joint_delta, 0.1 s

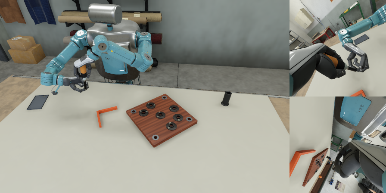R joints 79 27 -50 73 127 -83 -147, 579 -34 923, 32 87 -37, -94 35 0, 0, tips 18 40 106, 19 54 108, 7 45 64. L joints 99 13 -48 80 78 -83 2, 594 -19 1028, -1 -16 -99, -51 85 -13, 21, tips 15 -23 124, 24 -61 126, 6 -57 125. Torso joints 161. Base. Camera 1351 481 1550, -76 -16 -63, -18 98 -3

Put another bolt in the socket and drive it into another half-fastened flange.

R499502501504501501502500t500503498i500497499m500500500 L502499501500499500503485t501488498i499508498m500502499
